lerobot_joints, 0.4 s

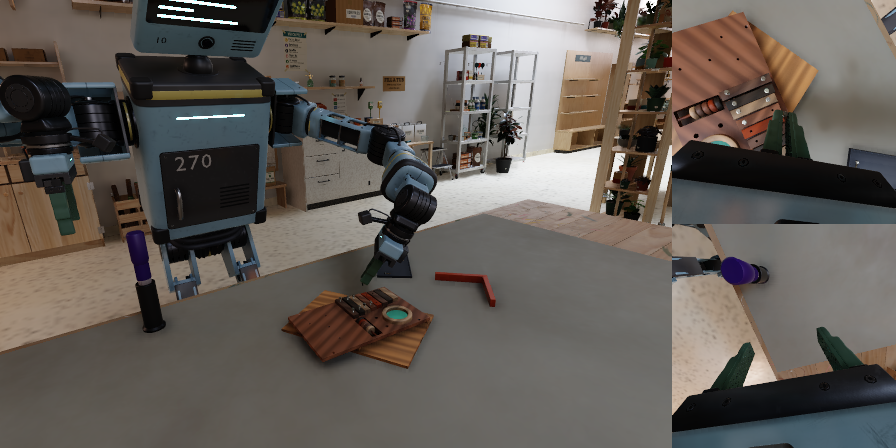R joints 118 77 -87 134 -81 97 -29, 338 -331 282, 0 0 -100, 100 -7 0, 85. L joints 92 38 -91 70 112 -79 -104, 503 212 72, -33 -39 -86, -77 64 1, 6. Torso joints 457. Base. Camera 1142 -281 472, -80 51 -31, 55 83 -3
{"right_j1.pos": 118.1, "right_j2.pos": 77.2, "right_j3.pos": -86.9, "right_j4.pos": 133.8, "right_j5.pos": -81.2, "right_j6.pos": 96.6, "right_j7.pos": -28.7, "right_grip.pos": 77, "left_j1.pos": 91.7, "left_j2.pos": 37.6, "left_j3.pos": -91.3, "left_j4.pos": 69.9, "left_j5.pos": 111.6, "left_j6.pos": -78.8, "left_j7.pos": -103.6, "left_grip.pos": 6, "t1.pos": 457.2, "forward.pos": 0.0, "left.pos": 0.0, "turn_left.pos": 0.0}

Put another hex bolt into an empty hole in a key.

{"right_j1.pos": 118.1, "right_j2.pos": 77.2, "right_j3.pos": -86.9, "right_j4.pos": 133.8, "right_j5.pos": -81.2, "right_j6.pos": 96.5, "right_j7.pos": -28.7, "right_grip.pos": 77, "left_j1.pos": 88.7, "left_j2.pos": 32.0, "left_j3.pos": -89.1, "left_j4.pos": 58.2, "left_j5.pos": 116.0, "left_j6.pos": -82.1, "left_j7.pos": -110.4, "left_grip.pos": 0, "t1.pos": 457.3, "forward.pos": 0.0, "left.pos": 0.1, "turn_left.pos": 0.0}
